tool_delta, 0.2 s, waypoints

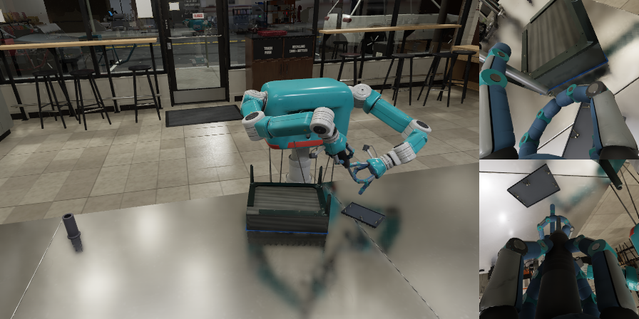R 365 515 1029, 51 79 35, 32 -55 77, 25, tips 0 -19 122, 18 0 122, 0 20 122, -19 0 122. L 439 643 1080, -87 49 -7, -12 -8 99, 0, tips 0 5 110, 75 0 122, 0 -6 110, -84 0 118. Base. Camera 793, -1 45 89, 100 3 0

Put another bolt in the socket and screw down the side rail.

R500501499500500500485t501524485i465504474m503463471r532505477 L502499500500500500500t500496497i501500500m500507495r499500500 B500500500
